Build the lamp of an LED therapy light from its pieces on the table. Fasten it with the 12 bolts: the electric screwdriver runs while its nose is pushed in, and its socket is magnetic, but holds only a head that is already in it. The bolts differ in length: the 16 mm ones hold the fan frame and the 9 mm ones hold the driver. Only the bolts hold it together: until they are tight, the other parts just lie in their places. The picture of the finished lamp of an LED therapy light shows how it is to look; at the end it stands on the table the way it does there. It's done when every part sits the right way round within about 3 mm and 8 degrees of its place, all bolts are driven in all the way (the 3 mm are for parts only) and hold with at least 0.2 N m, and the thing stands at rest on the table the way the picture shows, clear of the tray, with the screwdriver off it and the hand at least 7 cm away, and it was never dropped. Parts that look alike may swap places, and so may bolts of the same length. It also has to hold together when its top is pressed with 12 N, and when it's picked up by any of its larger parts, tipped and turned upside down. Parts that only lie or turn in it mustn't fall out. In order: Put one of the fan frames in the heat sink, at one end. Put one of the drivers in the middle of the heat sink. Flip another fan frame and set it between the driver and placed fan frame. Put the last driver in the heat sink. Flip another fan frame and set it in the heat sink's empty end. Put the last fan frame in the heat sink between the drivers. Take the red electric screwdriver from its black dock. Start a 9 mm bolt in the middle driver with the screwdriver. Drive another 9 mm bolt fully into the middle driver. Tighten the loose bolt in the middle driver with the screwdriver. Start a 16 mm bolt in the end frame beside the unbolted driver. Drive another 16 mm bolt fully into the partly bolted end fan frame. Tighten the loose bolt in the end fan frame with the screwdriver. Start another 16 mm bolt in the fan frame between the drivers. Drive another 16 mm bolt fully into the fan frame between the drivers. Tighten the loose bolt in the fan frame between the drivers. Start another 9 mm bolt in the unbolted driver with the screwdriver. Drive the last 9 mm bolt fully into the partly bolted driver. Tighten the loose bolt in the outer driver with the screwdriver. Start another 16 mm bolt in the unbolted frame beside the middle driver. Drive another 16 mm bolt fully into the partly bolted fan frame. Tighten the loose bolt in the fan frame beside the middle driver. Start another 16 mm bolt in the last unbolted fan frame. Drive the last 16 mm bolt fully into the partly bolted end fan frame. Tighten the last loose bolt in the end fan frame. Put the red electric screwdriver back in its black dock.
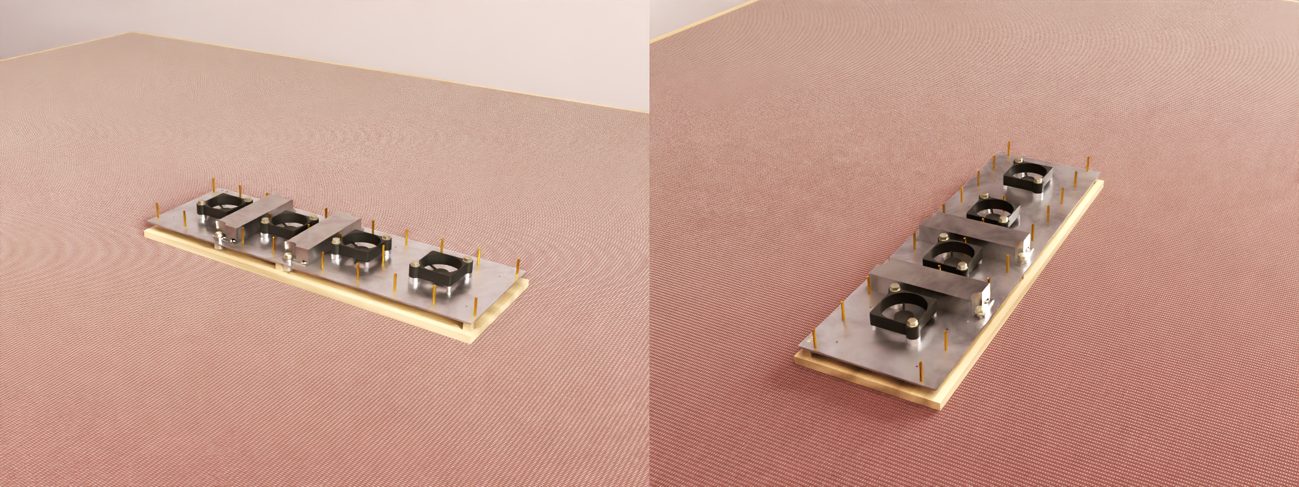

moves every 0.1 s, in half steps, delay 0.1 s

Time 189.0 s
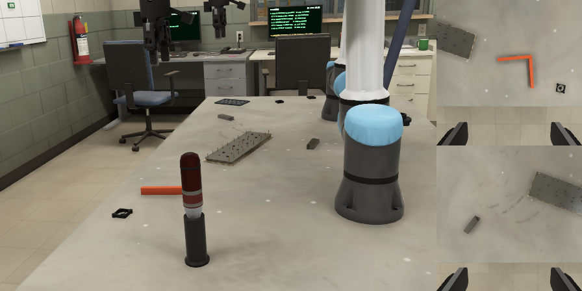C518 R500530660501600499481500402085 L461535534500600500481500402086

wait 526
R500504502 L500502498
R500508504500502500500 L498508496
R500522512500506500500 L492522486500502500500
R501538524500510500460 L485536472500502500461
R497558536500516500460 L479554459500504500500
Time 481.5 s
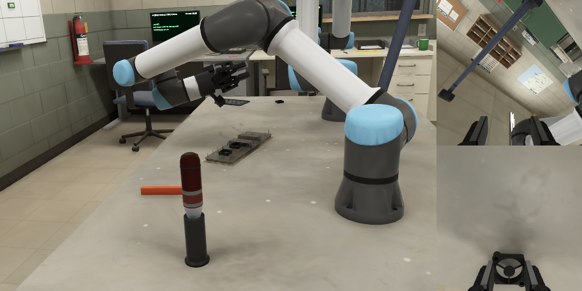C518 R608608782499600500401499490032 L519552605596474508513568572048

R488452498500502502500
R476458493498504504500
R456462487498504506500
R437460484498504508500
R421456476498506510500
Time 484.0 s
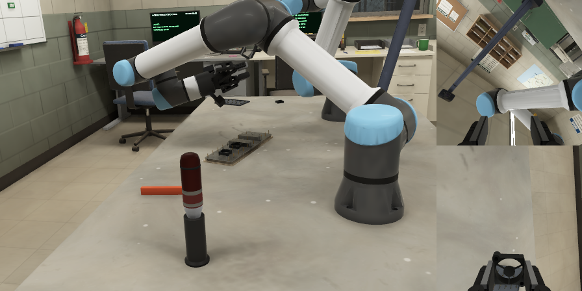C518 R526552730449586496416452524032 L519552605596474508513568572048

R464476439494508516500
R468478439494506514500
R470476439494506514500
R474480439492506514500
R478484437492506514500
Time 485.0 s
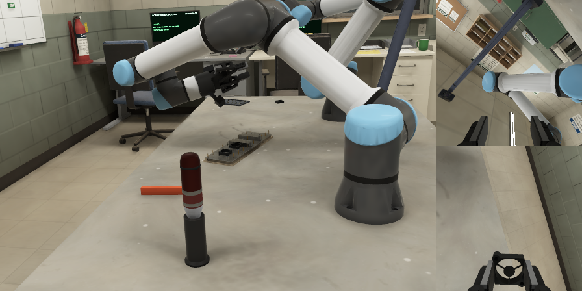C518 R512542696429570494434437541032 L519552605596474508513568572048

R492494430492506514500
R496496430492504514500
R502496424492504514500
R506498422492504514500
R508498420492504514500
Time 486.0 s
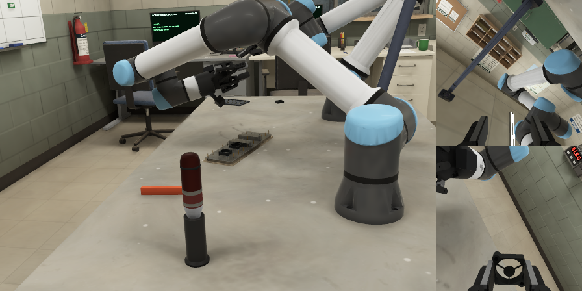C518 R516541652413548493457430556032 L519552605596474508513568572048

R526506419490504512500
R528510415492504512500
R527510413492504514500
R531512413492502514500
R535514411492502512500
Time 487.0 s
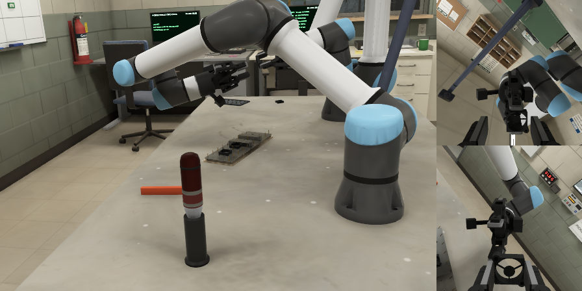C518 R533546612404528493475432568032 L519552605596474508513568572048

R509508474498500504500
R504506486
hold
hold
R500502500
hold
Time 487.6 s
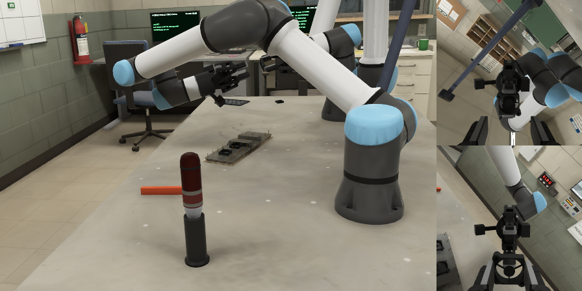C518 R535548607404525492476432569032 L519552605596474508513568572048

hold
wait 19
L502500500
L508498500
L514496500
L524494501
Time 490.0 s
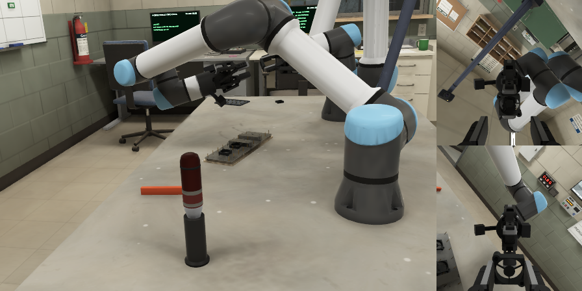C518 R535548607404526492476432569032 L520552605596474508513568572048

L532492503498500500500
L536490503498500498500
L536490501498500498500
L528492501498500500500
L520494501
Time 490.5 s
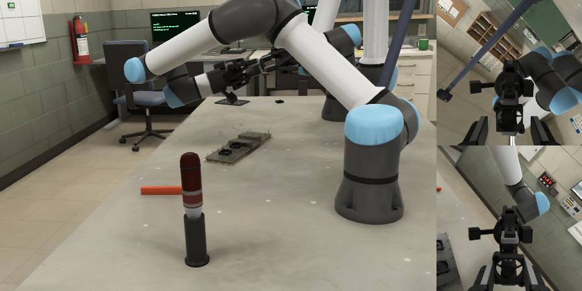C518 R535548607404526492476432569032 L529550606596473508514569571048

L510498502
hold
L502500500
L500500500500500500482
L500500500
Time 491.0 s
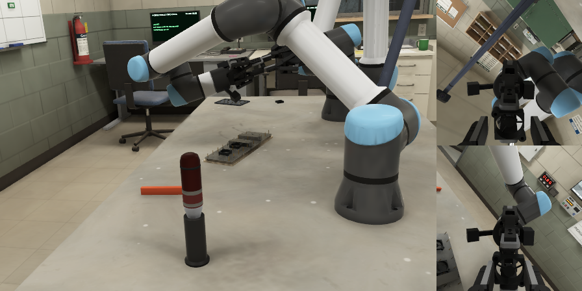C518 R535548607404526492476432569032 L531549606596473508513570571037

hold
hold
L500500500500500500500
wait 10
R500500500500500500514
hold
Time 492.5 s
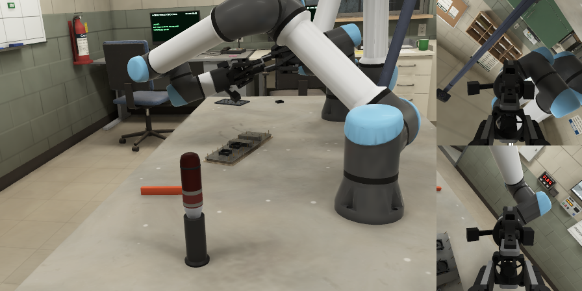C518 R535548607404526492476431569032 L531550606596473508514570570032

hold
hold
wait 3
R502498500
R510496502
R522492501
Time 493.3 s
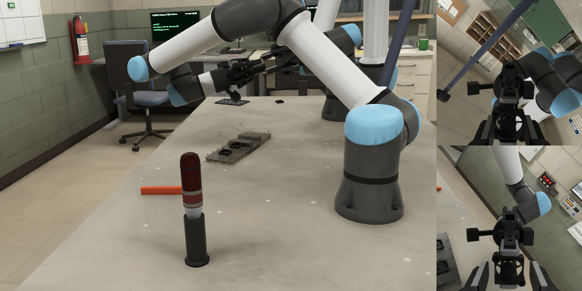C518 R536547607404526492476431569046 L531550606596473508513570570032

R530490501
R534488501
R532490501
R526492499
R518496499
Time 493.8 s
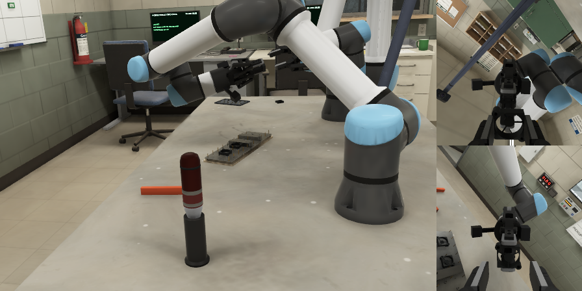C518 R544545607404525492476431569046 L531550606596473508513570570032

R510500502
hold
hold
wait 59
L502502500500500502500
L502508502498500508500
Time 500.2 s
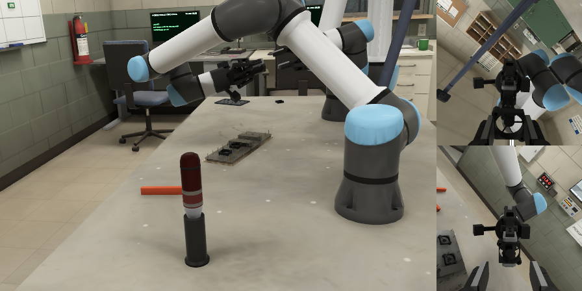C518 R546545608404526492476431569046 L531550606596473508513570570032

L500518506497500518500
R500500502 L496528508497500526500
R496500504 L496538510495500534500
R488502514506498498500 L498542510493500540500
R477502531514496494500 L500544512493500542500
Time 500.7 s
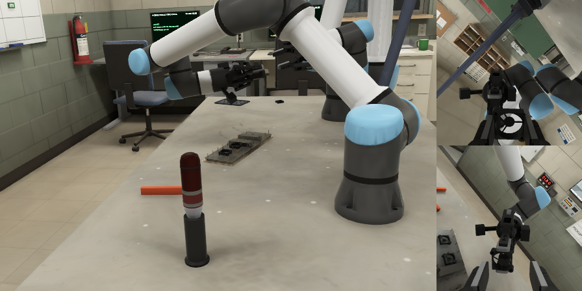C518 R545545608404526492476431569046 L530556608599491508501573568032

R465504549520494489500 L498544512493500542500
R456504567528492487500 L494544512493498544500
R450506581534488485500 L494542510493498544500
R447506590536486483500 L496540508493498544500
R451508591536486483500 L498540508493498546500
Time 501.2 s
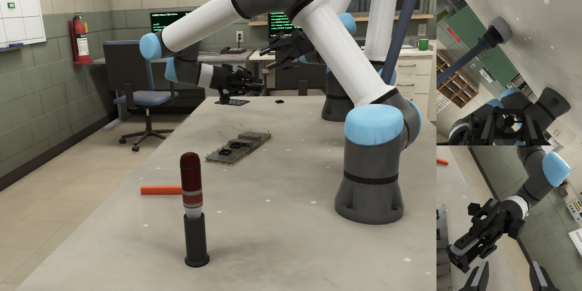C518 R535546622407536492465421551046 L529568611595529508473573563032

R457510591536484483500 L496540510493498546500
R461512589534482483500 L496540512493496544500
R463516589534482483500 L498544512493496544500
R469518589534480483500 L498546510495496546500
R475516589534478483500 L498544510495498546500
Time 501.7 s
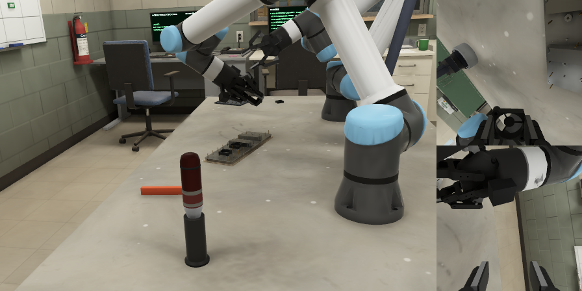C518 R522549646415552493448416517046 L528579614577564506445561558032

R481514587532478483500 L496540510495496544500
R482514583531478481500 L496540510495496544500
R484514580529476481500 L496540508495496544500
R488516580530476483500 L496542508495496544500
R494520582530474483500 L496542510495496544500
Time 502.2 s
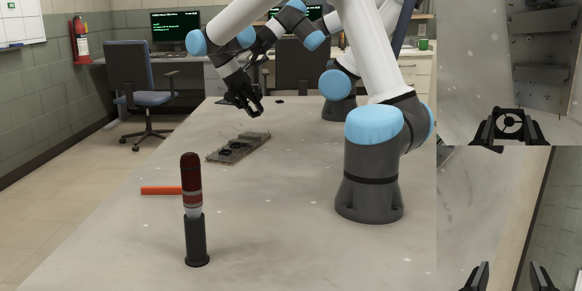C518 R516554669426567493435426480046 L527591616546589504424537553032

R498526580528474483500 L496542510495498542500
R502526580526472483500 L496540510497498540500
R508528582525472481500 L496536508497496536500
R512528580525472481500 L496528506497498528500
R516528578526470483500 L498520504499500520500
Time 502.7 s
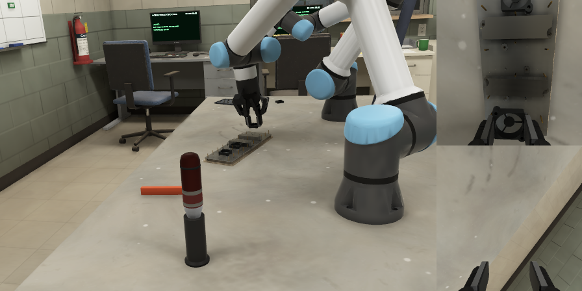C518 R516562693440580494436448444046 L525602620509600501413507549032

R520526577524470483500 L498512502498500514500
R522528579521468481500 L500508500500500508500
R528530577521468481500 L500504500500500504500
R534532579519468481500
R538536577519466481500
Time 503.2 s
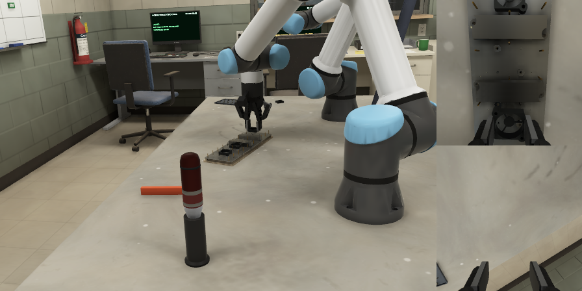C518 R523569714455589495451471418046 L525604620500600501413500549032

R540540573517466481500
R546542573515466482500
R552542574515466480500
R556542576515464480500
R558542576513464482500
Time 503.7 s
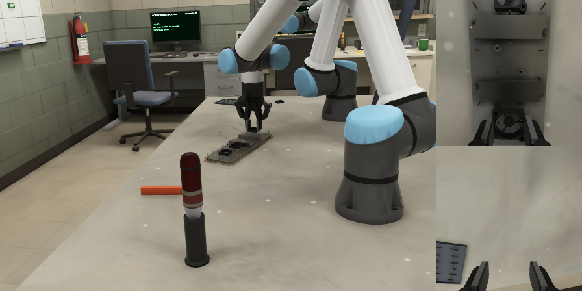C518 R535580735472596496478490403046 L525604620500600500413500549032

R564546576511464482500
R568550572511464480500
R568550568509464480500
R568548566507466482500
R566540560508470484500
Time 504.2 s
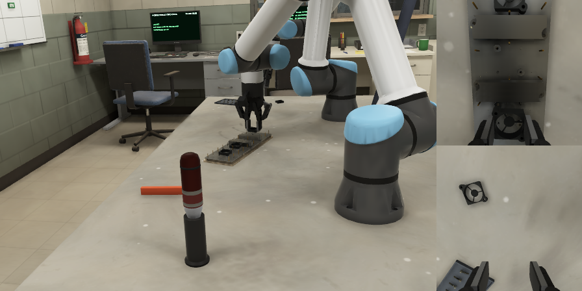C518 R551592753487599497508498400046 L525604620500600500413500549032

R562534550506474484500
R549526539504480488500
R535518529504486492500
R523512517504492494500
R510508510502496496500
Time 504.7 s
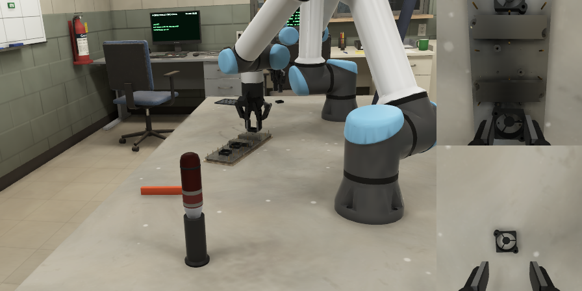C518 R566600766499600499530499405046 L525604620500600500413500549032

hold
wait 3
R500500500
hold
hold
hold
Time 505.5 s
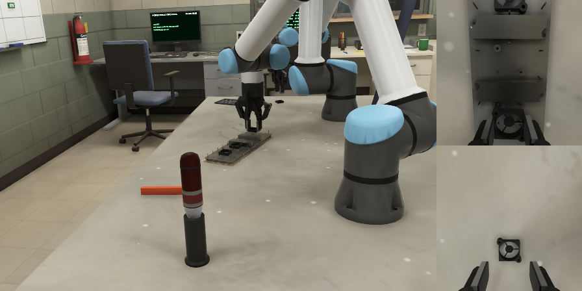C518 R567601767500600499532499405046 L525604620500600500413500549032

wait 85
R500502500
R500506500 L500502502
R500516500 L500506502500498500500
R500528500 L500510500
R500536498 L500514500500498500500
R500536500 L500514500
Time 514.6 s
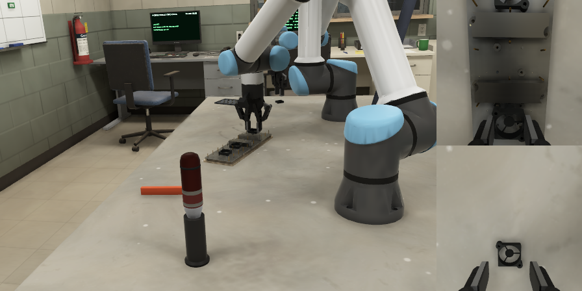C518 R567606767500600499532499405046 L525606620500600500412500548032

R500532500 L502512500500498500500
R500524500 L502508500
R500516500 L500506500
R500508500
R500504500 L500502500
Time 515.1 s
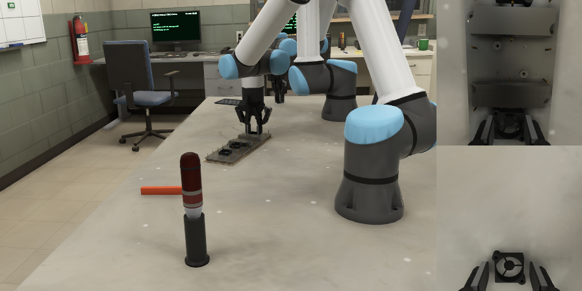C518 R567613767500600499532499405046 L525608620500600500412500547032

R500500500500500500484
R500500500
hold
hold
hold
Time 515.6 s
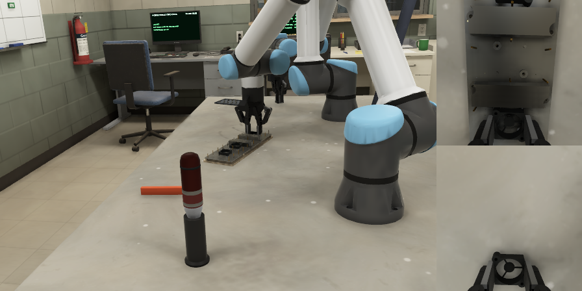C518 R567613767500600499532499405032 L525608620500600500412500547032

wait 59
L500502500500500500509
hold
hold
hold
hold
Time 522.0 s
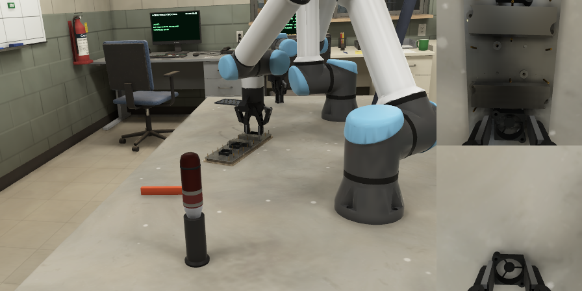C518 R567613767500600499532499405032 L525609620500600500412500547041

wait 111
R500498500 L500498500
R500494500 L500494500
R502486500 L500488500
R502468500 L502472500
R502454496 L502458500
R498448492500504500500 L500454494
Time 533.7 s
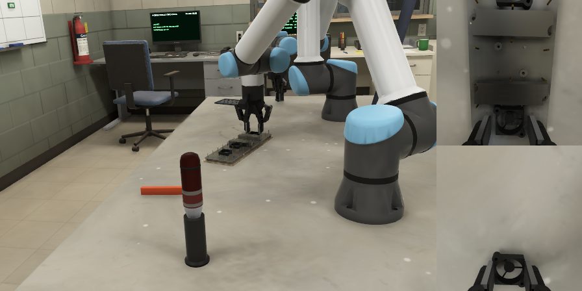C518 R567609767500600499532499405032 L525606620500600500412500547041

R496454484500508500500 L495460482
R491466464500514500500 L489466462500498500500
R486480442500524500500 L484474442500496500500
R478486425500534500500 L484476420500496500500
R471490413498538500500 L481476411498496500500
